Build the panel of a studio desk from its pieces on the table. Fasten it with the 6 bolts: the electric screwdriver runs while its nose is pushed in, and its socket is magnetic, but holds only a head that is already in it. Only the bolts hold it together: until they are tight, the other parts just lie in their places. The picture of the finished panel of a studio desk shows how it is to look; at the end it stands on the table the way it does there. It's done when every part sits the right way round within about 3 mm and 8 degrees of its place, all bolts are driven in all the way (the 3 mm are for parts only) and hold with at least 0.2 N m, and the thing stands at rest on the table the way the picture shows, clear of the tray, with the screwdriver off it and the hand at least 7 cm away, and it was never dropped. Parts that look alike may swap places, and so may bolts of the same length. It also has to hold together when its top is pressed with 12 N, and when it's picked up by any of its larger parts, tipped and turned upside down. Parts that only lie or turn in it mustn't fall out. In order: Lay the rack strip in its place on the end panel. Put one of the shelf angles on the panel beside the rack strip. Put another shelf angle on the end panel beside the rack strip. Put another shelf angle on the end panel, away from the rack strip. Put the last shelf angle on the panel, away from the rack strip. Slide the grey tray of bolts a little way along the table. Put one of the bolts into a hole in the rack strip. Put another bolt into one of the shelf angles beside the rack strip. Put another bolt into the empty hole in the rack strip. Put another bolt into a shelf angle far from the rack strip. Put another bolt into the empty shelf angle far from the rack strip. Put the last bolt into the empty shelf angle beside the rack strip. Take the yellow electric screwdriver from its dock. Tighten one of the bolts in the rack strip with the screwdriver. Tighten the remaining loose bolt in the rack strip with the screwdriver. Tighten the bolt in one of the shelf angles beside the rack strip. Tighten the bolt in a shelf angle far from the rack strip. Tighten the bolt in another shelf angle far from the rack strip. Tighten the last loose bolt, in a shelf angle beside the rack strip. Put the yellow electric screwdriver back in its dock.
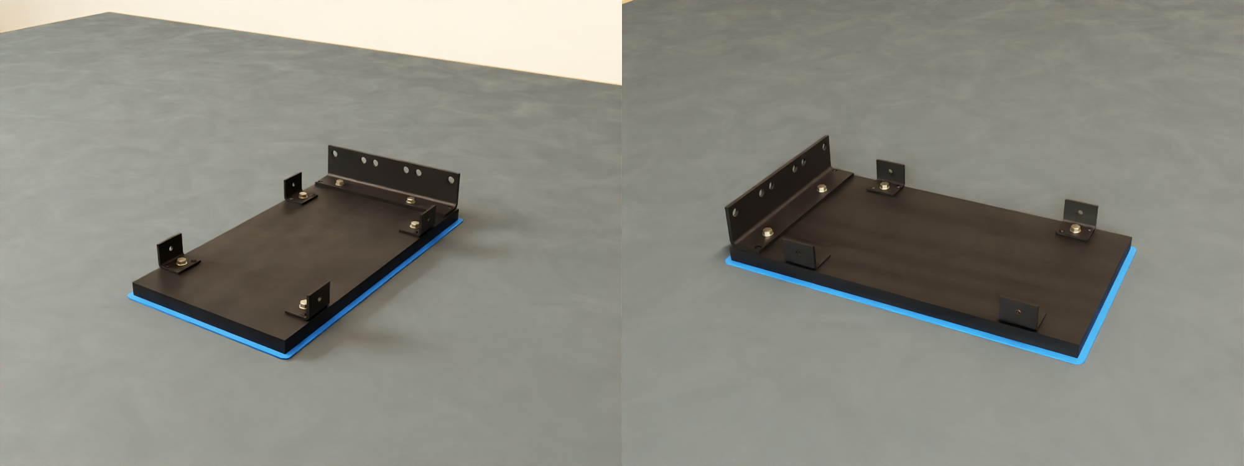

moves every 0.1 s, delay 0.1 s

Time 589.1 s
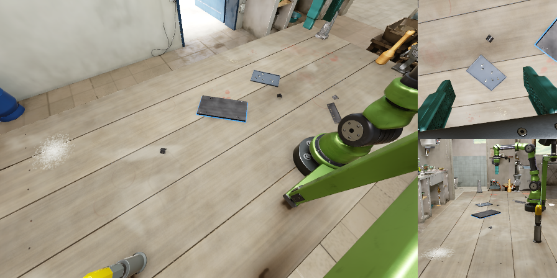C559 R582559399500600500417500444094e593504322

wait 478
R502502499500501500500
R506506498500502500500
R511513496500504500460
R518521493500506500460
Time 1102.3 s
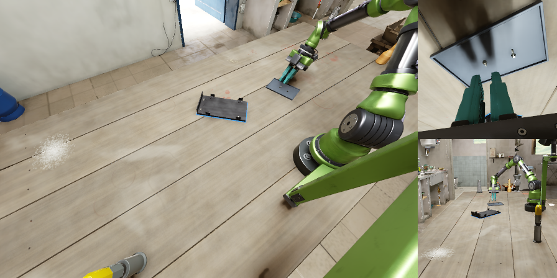C559 R584625411463590475556500417014e614528362

hold
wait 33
R500501500498500502500e498502503
R500501500497500505500
R499502500495500508500e502510508
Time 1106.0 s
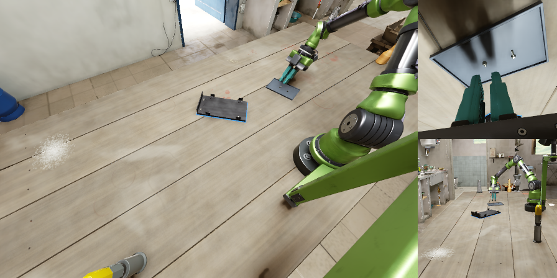C559 R584626411462589475556500417014e614529363

R500503500493500510500
R499504500492499512500
R500504500492500513500
R499504500491500514500
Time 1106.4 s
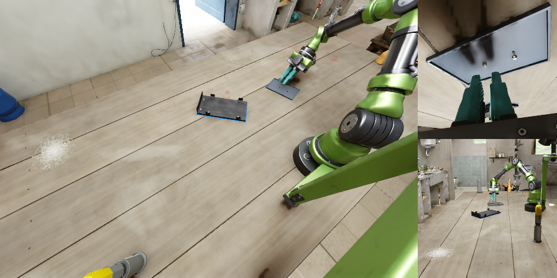C559 R584627411450580466556500417014e617535367

R499505500491500513500
R500506500492500512500
R500505500493500511500
R499505500495500508500
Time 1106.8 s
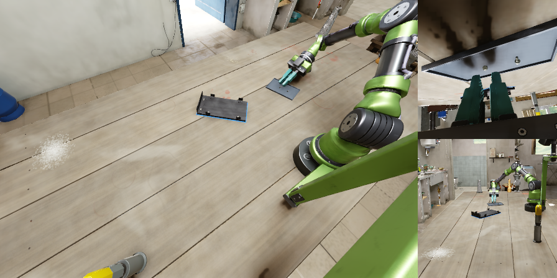C559 R584629411436563457556500417014e623547372

R499505500497500504500
R500504500
R500503500
R500501500500500500500
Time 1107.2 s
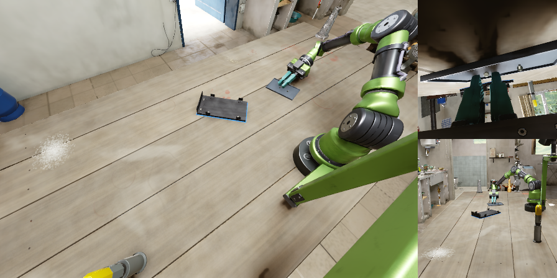C559 R584631411432556453557500418014e625553375

hold
R500500500500500500497
hold
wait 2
R500500500500500500497
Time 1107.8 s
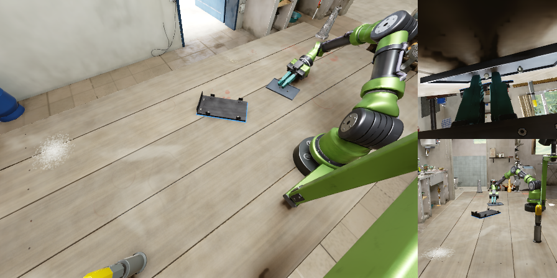C559 R584631411432556453557500418011e625553375

hold
R500500500500500500497
hold
hold
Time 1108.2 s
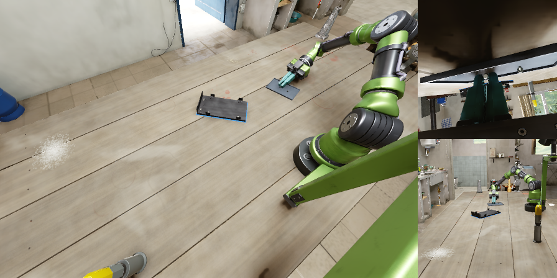C559 R584631411432556453557500418006e625553375

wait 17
R500498500
R500493500501499499500
R498487498502498497500
R492481495504496495500
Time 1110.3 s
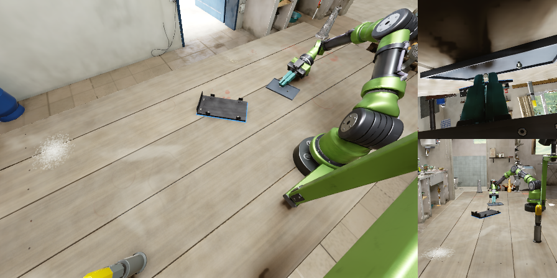C559 R584629411433557453557500418006e625552374

R484476491507493491500
R473474485510489487500
R466476481513487484500
R463483479516486483500
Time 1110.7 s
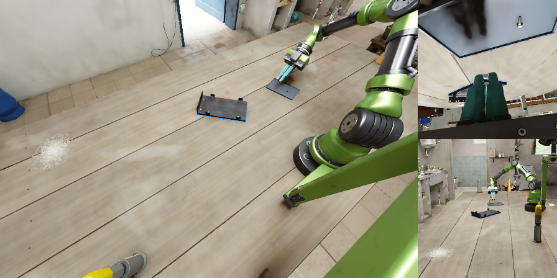C559 R575619405449572454567500426006e617537369

R464490479517485484500
R464495480518485485500
R464498481519486486500
R464499481520486487500
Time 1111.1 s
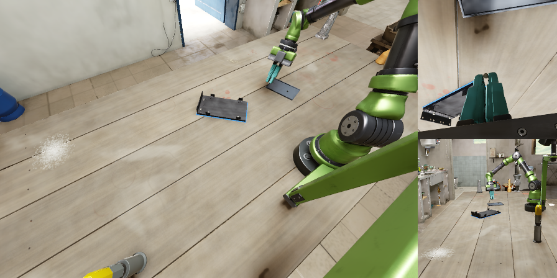C559 R559615396477592469582501443006e601520357

R464500481520485488500
R464503481521485489500
R463506481522486490500
R463510480522486492500
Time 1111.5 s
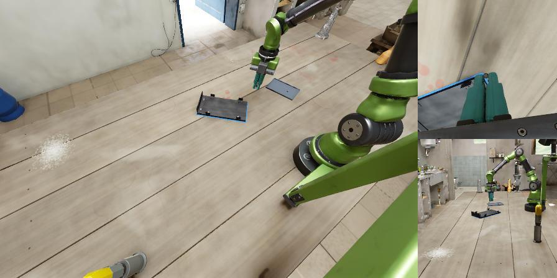C559 R543616387499600497593500463006e588512345

R466514480520487494500
R473518484516490495500
R482519489511493497500
R492517495506497499500
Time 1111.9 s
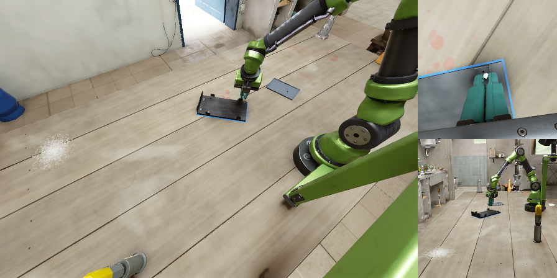C559 R530623379505597525598500480006e576512338

R498512499503499500500
R500508500
R501504500
hold
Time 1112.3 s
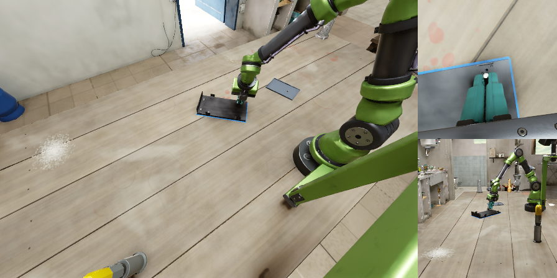C559 R529627379505595529598500482006e571513338

hold
R500500501
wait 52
R501501500
R501503501
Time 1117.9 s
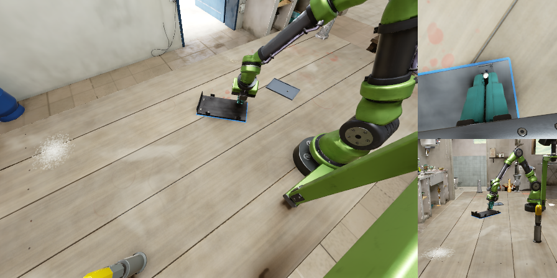C559 R529628379505596529598500482006e571514339

R501505503
R500505503
R500504501
R500504500
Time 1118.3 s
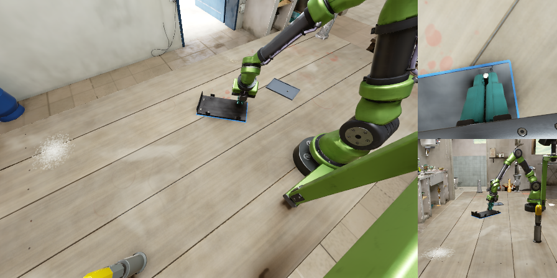C559 R529629380505596529598500482006e570514340

R500504500
hold
R500501500
R500502500
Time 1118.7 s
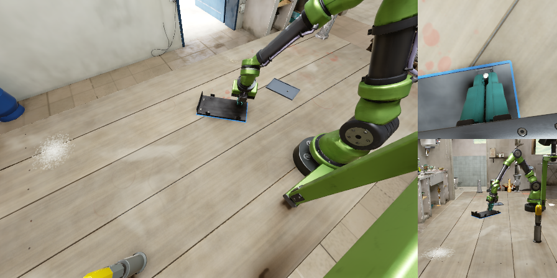C559 R529631380505596529598500482006e569515340

hold
R500501500
R500501500
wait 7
R500501500500500500506
hold
hold
hold
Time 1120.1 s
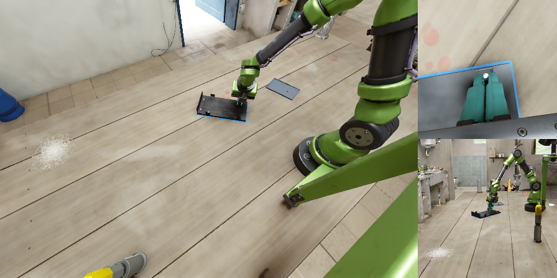C559 R529631380505595529598500482006e569515341

hold
hold
hold
hold
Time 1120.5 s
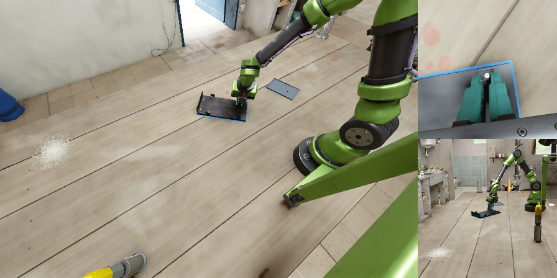C559 R529631380505595529598500482012e569515341

hold
hold
hold
hold
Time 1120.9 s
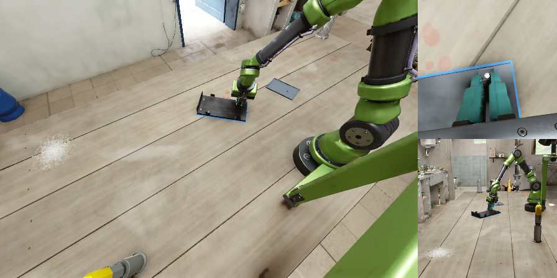C559 R529631380505595529598500482012e569515341

hold
hold
hold
hold
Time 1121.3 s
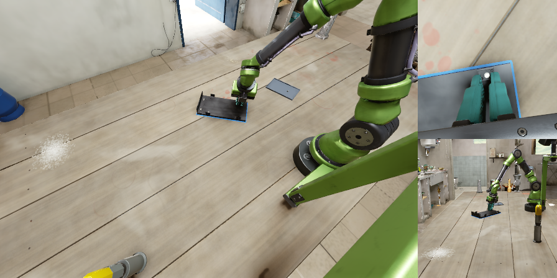C559 R529631380505595529598500482012e569515341

hold
hold
hold
hold
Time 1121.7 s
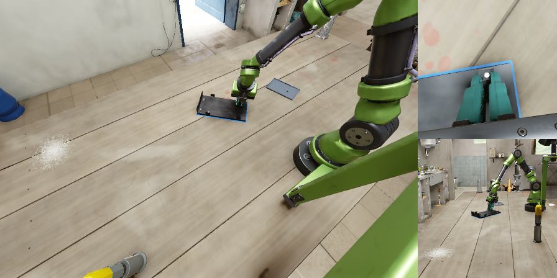C559 R529631380505595529598500482012e569515341

hold
hold
hold
hold
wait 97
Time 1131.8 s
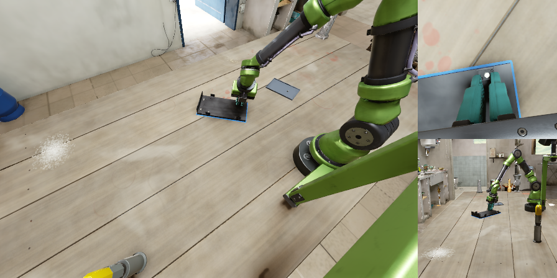C559 R529631380505595529598500482012e569515341

hold
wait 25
R501500500
R501497500
R500492500
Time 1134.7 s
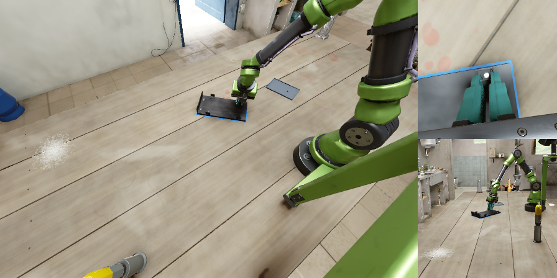C559 R529631380505596529598500482012e569515341

R500489500
R500488500500501500500
R501489501500504500500
R503489503500509500505
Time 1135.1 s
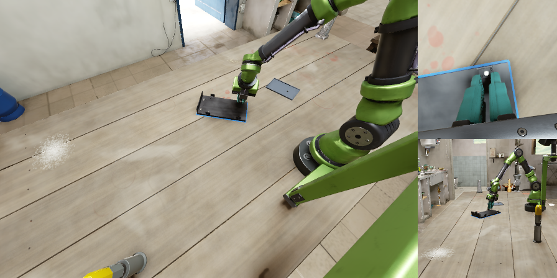C559 R529626380506595529598500481012e571513339

R508489504500517500500
R512489506500523500500
R515489508500527500500
R516490509500529500497
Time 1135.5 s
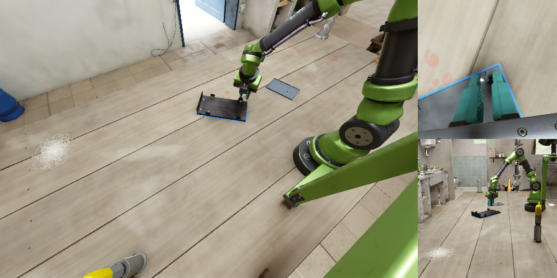C559 R533622382513596526589500454017e573512337

R517492509500529500500
R517493508500529500500
R518494508499529500507
R518496508499529501500
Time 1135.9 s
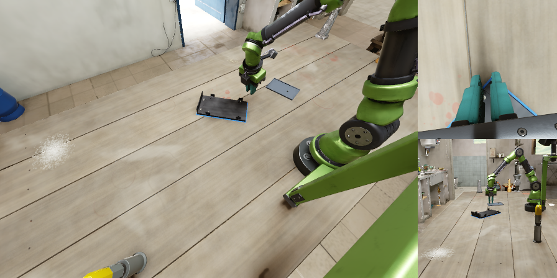C559 R541618386523596518560500420014e573512338

R517497509499529501500
R517498509500529501500
R517499508500529502500
R517499508500529502500
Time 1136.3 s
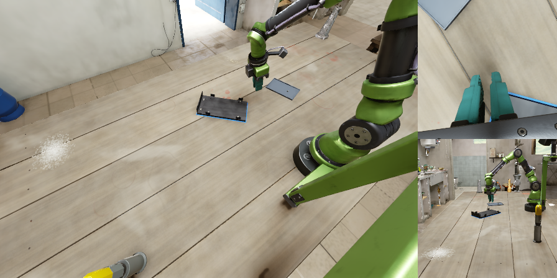C559 R548617390526596506520500402014e574513341

R517499508500529502500
R517499509500529503500
R517499508501529504500
R517500508502528505500
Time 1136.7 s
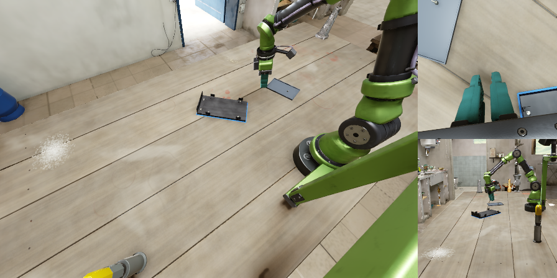C559 R556616394522597494475500403014e576514344

R517500507502528505500
R518500507503528505500
R517500507505528506500
R517500507506528506500
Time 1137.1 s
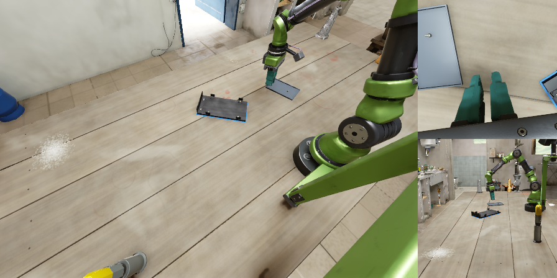C559 R563616397511599491437500422014e580514344

R518500506506528505500
R519500506507527505500
R518500505509527505500
R517500504510527504500
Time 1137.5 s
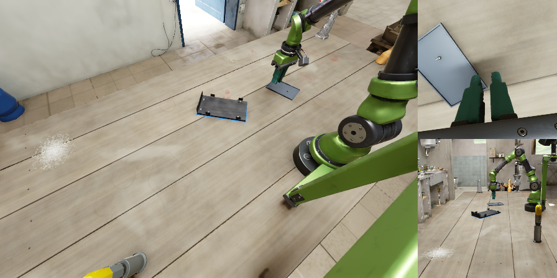C559 R571616400500600499410500455014e585511341

R517501504510527502500
R517502504510527501500
R517503503510528501500
R518503502510528500500
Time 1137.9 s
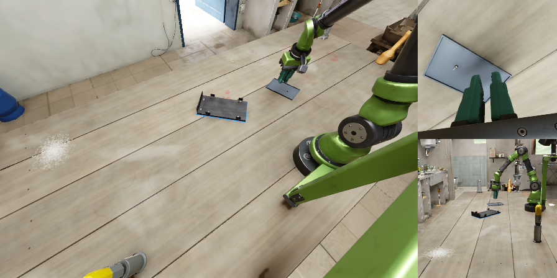C559 R579617402499599515400500496014e587509336

R518504502509527498500
R518505503509527497500
R518506503509528496500
R517507502509527496500
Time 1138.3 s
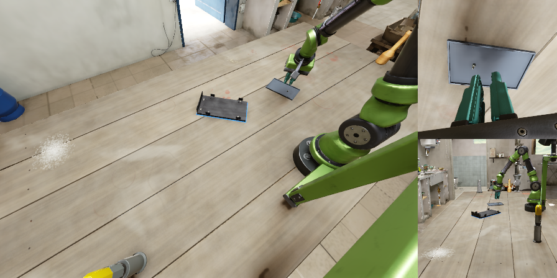C559 R587619403511596527407500537014e584508333

R515509502508525495500
R512509502507521495500
R508509501505516496500
R505509500503511498500
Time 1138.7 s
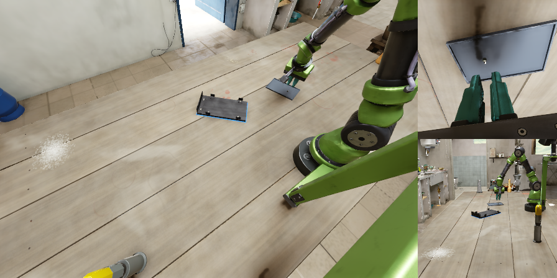C559 R593623404527591531425500566014e573511335

R502507500502506499500
R500504500
R499502500
hold
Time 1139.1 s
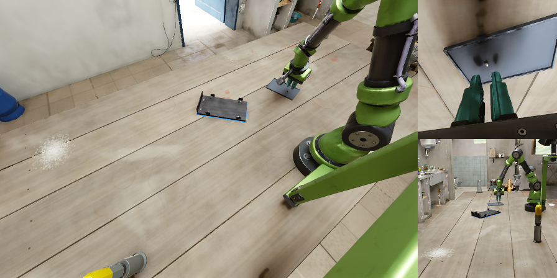C559 R593625404531590531430499572014e568514337

hold
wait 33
R500501500500501499500
R500501500502501497500
R501502501505500495500
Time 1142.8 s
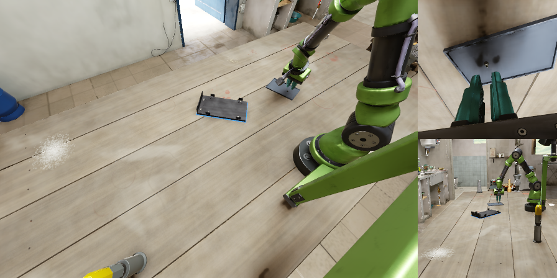C559 R593626404532589531431500572014e567514337

R501503500507500492500
R500504500509500490500
R500504501510500489500
R501504501511500488500
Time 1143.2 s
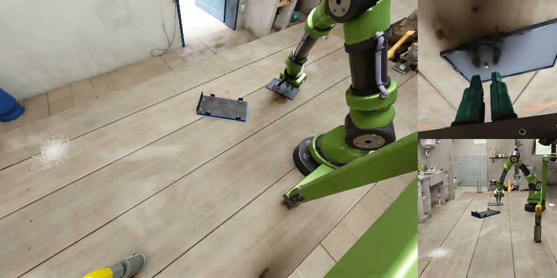C559 R593627404543581541431500572014e553521334

R500504501511500488500
R500504501511500489500
R500504501510500490500
R500504501508501491500
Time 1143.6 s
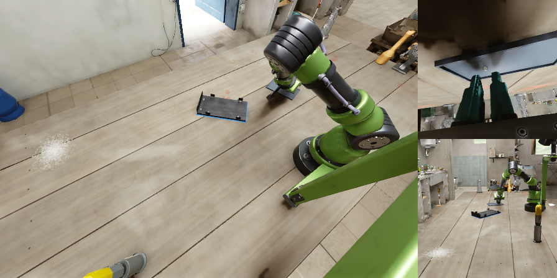C559 R594629405555564553431500572014e531540325

R500505501505500494500
R500505500503500497500
hold
R500502500
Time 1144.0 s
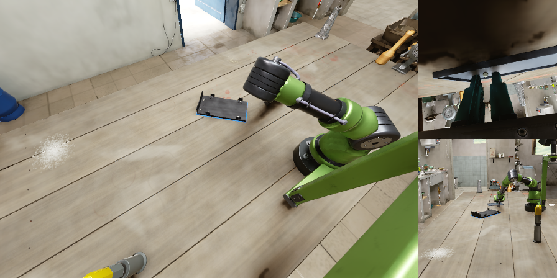C559 R594631405560556557431500573014e523554319

R500501500500500500497
hold
R500500500
R500500500499500500497
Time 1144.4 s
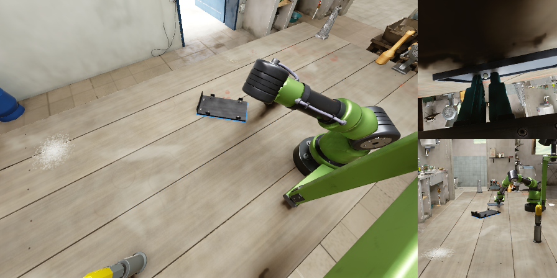C559 R594631405560556557431500573011e523555319

hold
R500500500500500500497
hold
hold
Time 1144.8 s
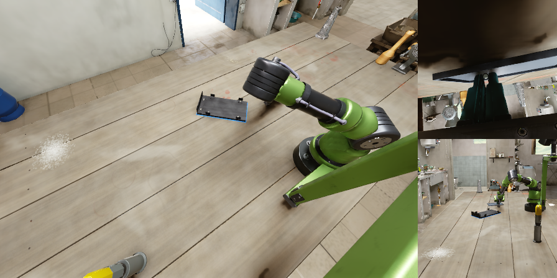C559 R594631405560556557431500573006e523554319

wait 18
R500495500500498501500
R499490500499495501500
R494486499497489502500
R487483497495482504500
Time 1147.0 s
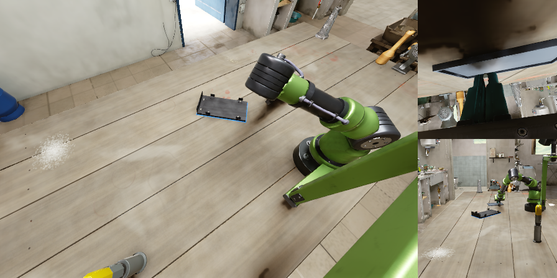C559 R593628405556557560427500569006e524552319

R480482496494477505500
R475483496493474504500
R474486496492473504500
R474489496491473503500e535459498
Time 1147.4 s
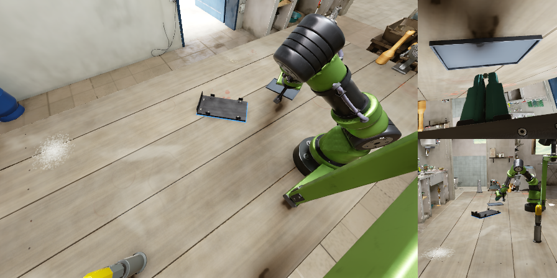C559 R584621403529567569408500539006e532535313

R474491496491473502500
R474493495491473501500
R474494495491473501500e548467508
R474496495491473500500
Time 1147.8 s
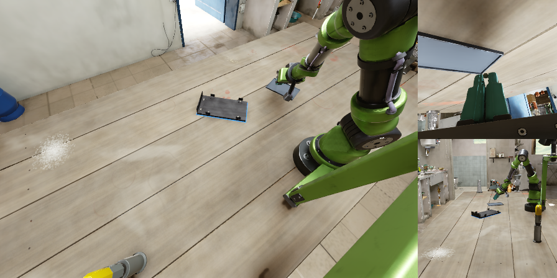C559 R572617401499577564400500498006e550518314

R475497495491473498500e548478513
R474496496491473497500e535487511
R475497496492473497500
R476499495492472496500
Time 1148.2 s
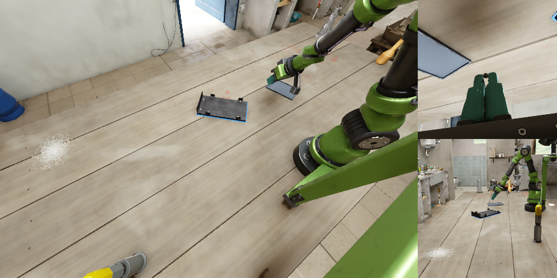C559 R561615399478584549409500458006e569508319

R476500495492472494500
R476500495492473493500
R476500495493473493500
R475499495494473493500
